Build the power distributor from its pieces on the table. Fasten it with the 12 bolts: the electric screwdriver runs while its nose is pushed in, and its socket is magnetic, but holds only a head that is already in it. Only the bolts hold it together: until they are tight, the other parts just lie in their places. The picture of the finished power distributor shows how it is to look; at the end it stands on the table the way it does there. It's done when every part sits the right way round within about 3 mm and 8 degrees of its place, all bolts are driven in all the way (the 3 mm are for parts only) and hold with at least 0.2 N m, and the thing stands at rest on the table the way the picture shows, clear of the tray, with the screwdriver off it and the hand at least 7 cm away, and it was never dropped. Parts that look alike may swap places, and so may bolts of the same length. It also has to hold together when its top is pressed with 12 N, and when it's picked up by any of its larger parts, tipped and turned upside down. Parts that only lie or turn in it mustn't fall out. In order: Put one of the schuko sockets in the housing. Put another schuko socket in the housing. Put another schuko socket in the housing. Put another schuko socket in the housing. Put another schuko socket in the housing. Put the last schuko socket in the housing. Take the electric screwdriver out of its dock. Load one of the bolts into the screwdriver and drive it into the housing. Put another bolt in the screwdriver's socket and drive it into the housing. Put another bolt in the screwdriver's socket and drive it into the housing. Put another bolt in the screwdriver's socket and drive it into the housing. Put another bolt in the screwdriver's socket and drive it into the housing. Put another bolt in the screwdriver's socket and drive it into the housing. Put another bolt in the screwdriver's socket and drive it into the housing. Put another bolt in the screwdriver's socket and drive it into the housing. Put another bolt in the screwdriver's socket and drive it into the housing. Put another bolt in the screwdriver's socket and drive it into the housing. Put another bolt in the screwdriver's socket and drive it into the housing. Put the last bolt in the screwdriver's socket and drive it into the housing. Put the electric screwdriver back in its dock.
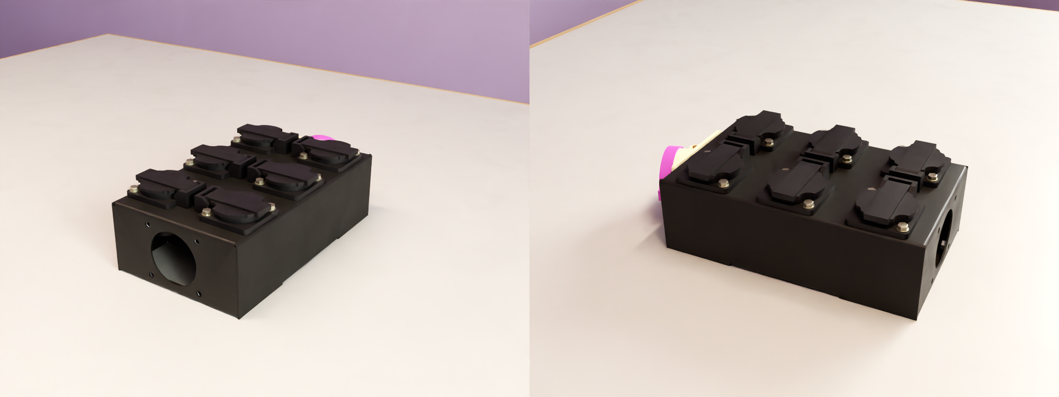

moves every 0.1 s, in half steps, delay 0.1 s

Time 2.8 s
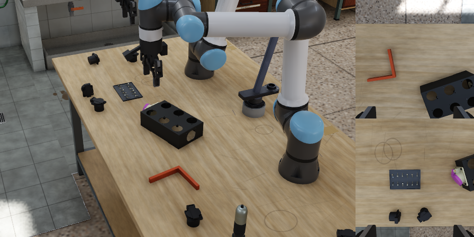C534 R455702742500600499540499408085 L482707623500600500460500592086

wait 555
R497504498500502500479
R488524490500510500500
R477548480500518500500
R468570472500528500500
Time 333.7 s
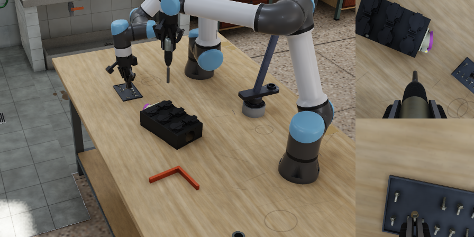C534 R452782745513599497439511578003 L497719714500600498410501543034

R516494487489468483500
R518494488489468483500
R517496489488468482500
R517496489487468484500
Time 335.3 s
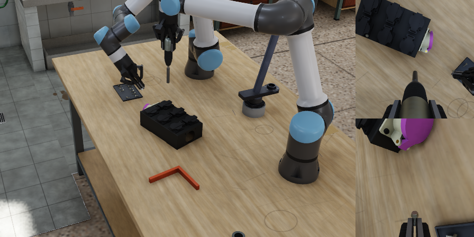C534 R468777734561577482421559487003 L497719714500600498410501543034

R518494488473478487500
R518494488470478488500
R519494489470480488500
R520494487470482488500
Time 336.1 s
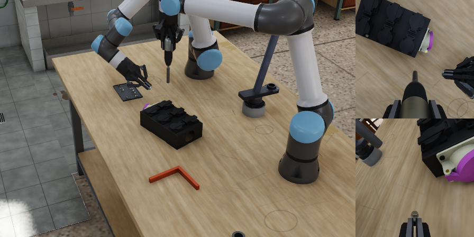C534 R476774729578557472440553440003 L497719714500600498410501543034

R519492486468488491500
R519492486467488493500
R519492486465490491500
R520492484465492491500
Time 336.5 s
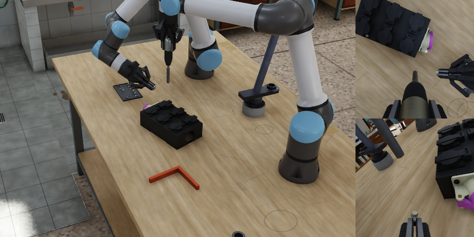C534 R480772726583544467449538423003 L497719714500600498410501543034

R520494484464494493500
R522492485463494495500
R522492485463496495500
R525490483463498495500
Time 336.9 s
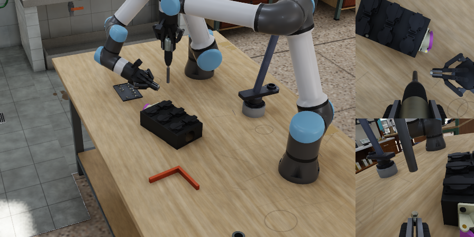C534 R485771722587531460454517413003 L497719714500600498410501543034

R531486482467500495500
R539482477475500498500
R536484478484500499500
R526488486
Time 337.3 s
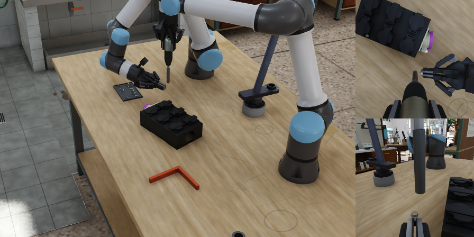C534 R493768718587521456455500411003 L497719714500600498410501543034

R516492494
R507496497
hold
R500500500
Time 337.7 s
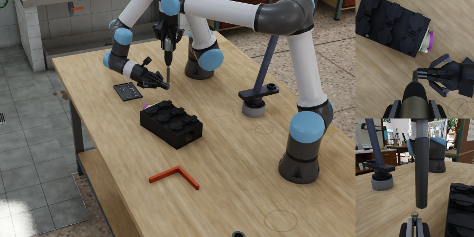C534 R495766717587521456455500411003 L497719714500600498410501543034

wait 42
L501500506500508500500
L502502511500518500500
L502504511500524500500
R500498500 L501506506500526500500
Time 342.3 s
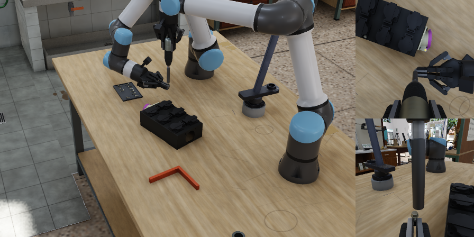C534 R495766717587521456455500411003 L497719715500600498414501551034

L502506501500520500500
L500504500
L500502500
L500504500
